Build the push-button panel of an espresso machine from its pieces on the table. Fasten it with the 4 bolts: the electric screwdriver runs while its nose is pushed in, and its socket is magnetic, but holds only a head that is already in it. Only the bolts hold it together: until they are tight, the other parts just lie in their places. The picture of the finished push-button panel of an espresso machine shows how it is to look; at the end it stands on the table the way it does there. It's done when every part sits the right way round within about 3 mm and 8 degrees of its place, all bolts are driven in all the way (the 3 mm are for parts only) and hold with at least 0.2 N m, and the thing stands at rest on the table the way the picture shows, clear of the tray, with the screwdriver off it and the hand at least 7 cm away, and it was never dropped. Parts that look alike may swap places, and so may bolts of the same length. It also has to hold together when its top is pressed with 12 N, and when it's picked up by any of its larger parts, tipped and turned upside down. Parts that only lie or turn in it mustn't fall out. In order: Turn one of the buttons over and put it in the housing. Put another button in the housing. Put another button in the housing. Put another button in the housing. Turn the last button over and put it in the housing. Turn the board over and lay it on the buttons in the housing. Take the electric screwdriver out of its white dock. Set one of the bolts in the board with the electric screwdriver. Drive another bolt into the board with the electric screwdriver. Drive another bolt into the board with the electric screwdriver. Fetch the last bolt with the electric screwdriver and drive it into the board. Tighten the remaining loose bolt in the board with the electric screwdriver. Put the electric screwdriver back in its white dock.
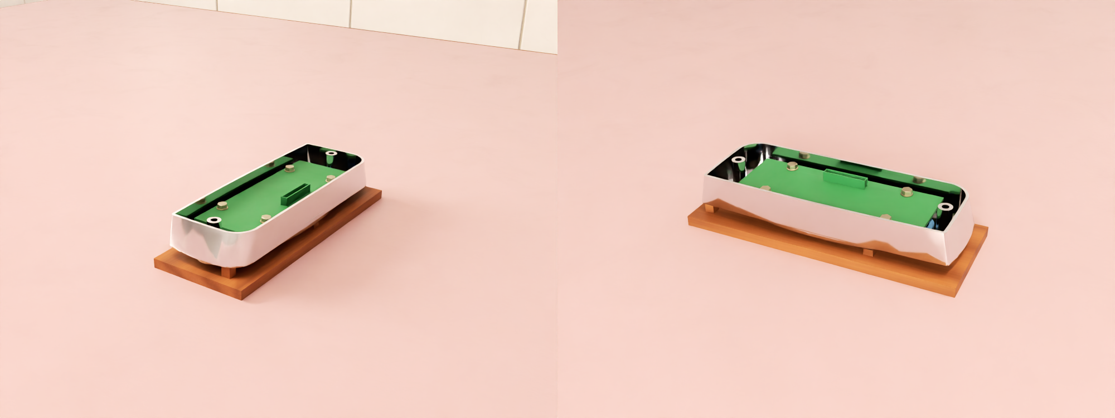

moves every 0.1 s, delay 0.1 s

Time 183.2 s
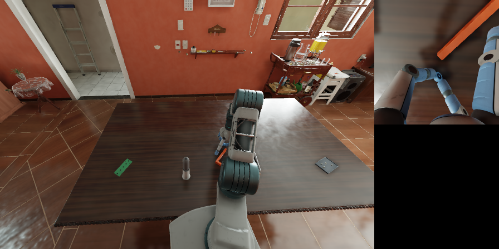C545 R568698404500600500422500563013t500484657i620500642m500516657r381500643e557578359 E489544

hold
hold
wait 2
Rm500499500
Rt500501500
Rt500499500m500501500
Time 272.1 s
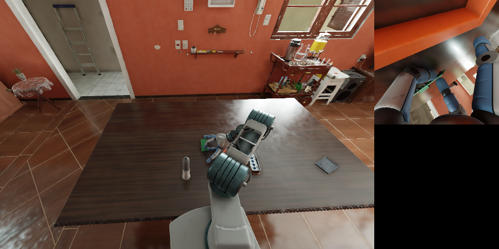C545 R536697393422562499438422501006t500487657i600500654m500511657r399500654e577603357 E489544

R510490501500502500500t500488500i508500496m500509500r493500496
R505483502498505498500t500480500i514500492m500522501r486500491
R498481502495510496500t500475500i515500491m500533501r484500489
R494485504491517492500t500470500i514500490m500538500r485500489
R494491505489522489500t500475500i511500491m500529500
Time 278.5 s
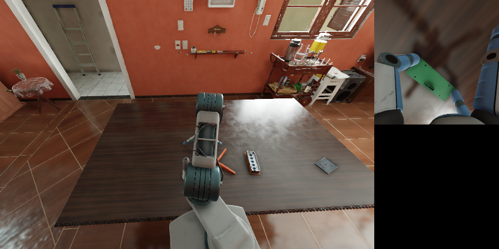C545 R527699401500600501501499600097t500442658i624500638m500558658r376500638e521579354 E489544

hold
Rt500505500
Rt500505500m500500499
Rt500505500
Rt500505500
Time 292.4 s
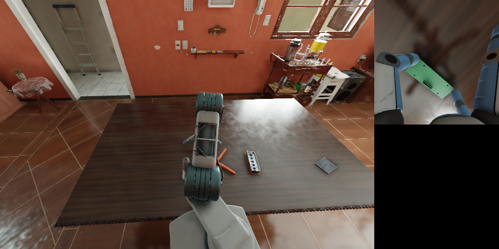C545 R527699402500600501501499600098t500441657i624500638m500558658r376500638e520579355 E489544

R500501500
Rt500501500m500499500
Rt500505500m500495500
hold
Rt500505500m500495500
Rt500505500m500495500
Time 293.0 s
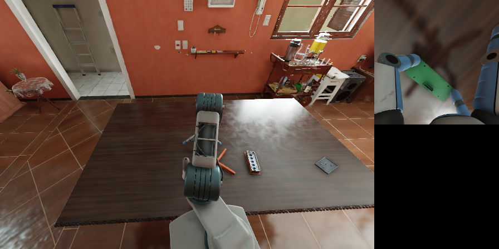C545 R527699402500600501501499600091t500445657i624500638m500555658r376500638e520579355 E489544

Rt500505500m500500499
Rt500505500m500501500
Rt500501500m500497500
Rt500504499i498500502m500491499r502500502
Rt500504499i494500505m500489499r506500505
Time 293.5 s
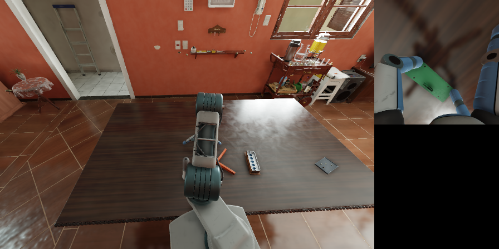C545 R527699402500600501501499600087t500449658i624500638m500555658r376500638e520579355 E489544

Ri493500506r507500506
Ri493500506r507500506
Ri493500505r507500505
R500499500i493500505r507500505
Ri494500504
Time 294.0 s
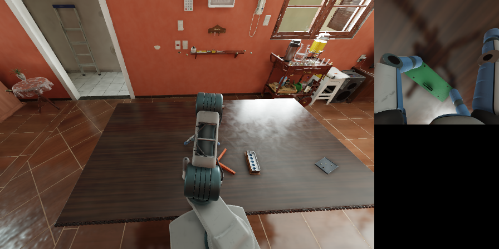C545 R527699402500600501501499600086t500449657i614500646m500554658r386500646e520579355 E489544

Ri493500505r507500504
Ri493500504r506500504
Rr506500504
Ri498500501r505500503
Ri497500502r503500501
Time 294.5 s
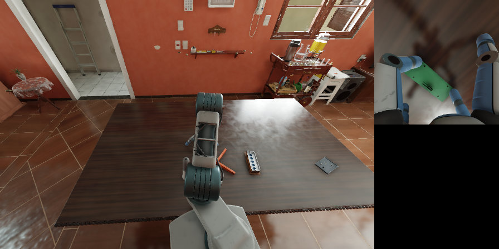C545 R527699402500600501501499600086t500449657i605500652m500554658r395500652e520579355 E489544

Rr501500500
Rr502500501
Ri499500500
hold
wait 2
Ri499500500
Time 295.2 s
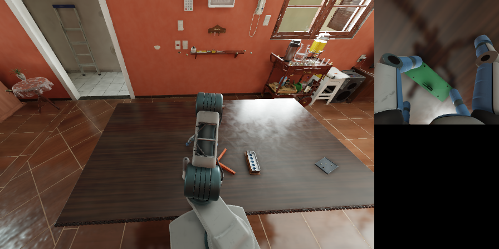C545 R527699402500600501501499600086t500449657i602500653m500554658r398500654e520579355 E489544

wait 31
R502492500
R504481499
R514471495
R527466490e510481479
R540471485499501500500
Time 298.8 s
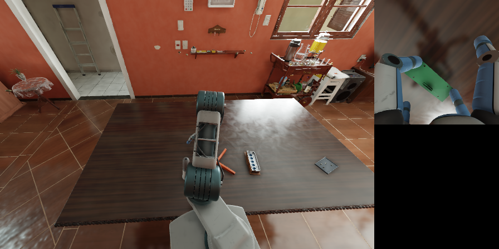C545 R531690401500600502501498600086t500448657i602500653m500554658r398500654e523573349 E489544

R545481482
R549491479499501500500
R550497475500502500500
R550499473
R551500474
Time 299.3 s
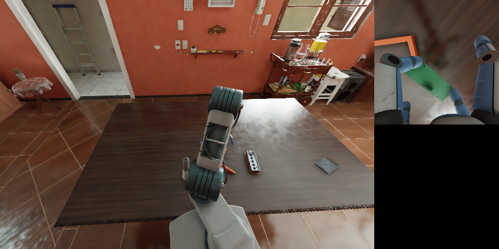C545 R553682391500600501502499600086t500448657i602500653m500554658r398500654e533567342 E489544

R551501476499501499500
R549502477499502500500
R548502477500502501500
R549503476500502502500
R548506477501502506500
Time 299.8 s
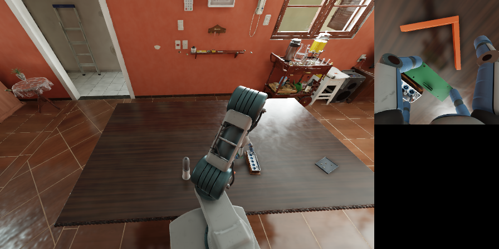C545 R579683378499600501505499600086t500448657i602500653m500554658r398500654e549566338 E489544

R547510480502501511500
R541512485502501514500
R529512489502501513500
R515509494502500509500
R506504497501500504500
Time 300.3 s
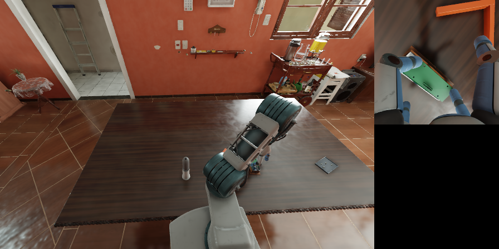C545 R600688369481598503507498600086t500448657i602500653m500554658r398500654e573572335 E489544

hold
hold
hold
hold
hold
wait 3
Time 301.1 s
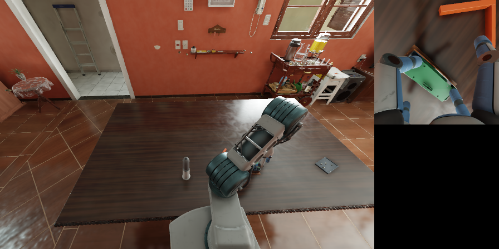C545 R602689368478597504507497600086t500448657i602500653m500554658r398500654e577574335 E489544

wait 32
R499504501500500499500
R498508501499500498500
R498509500
R499507500
R501505499
R501505499
